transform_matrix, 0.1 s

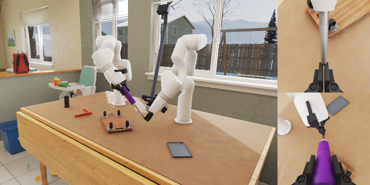R 473 133 262, -26 59 -76, 97 12 -23, 31. L 409 273 109, 24 -52 -82, -91 -42 0, 2. Camera 1305 929 500, -76 -62 -21, -64 77 2
right matrix: 0.041 0.966 -0.256 0.473 0.795 0.123 0.594 0.133 0.605 -0.228 -0.763 0.262; gripper: 0.031
left matrix: 0.342 -0.907 0.244 0.409 -0.746 -0.420 -0.517 0.273 0.572 -0.005 -0.820 0.109; gripper: 0.002

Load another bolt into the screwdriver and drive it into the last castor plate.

right matrix: 0.046 0.963 -0.266 0.473 0.794 0.127 0.594 0.133 0.606 -0.239 -0.759 0.262; gripper: 0.000
left matrix: 0.343 -0.907 0.245 0.410 -0.745 -0.422 -0.517 0.273 0.572 -0.005 -0.820 0.109; gripper: 0.000
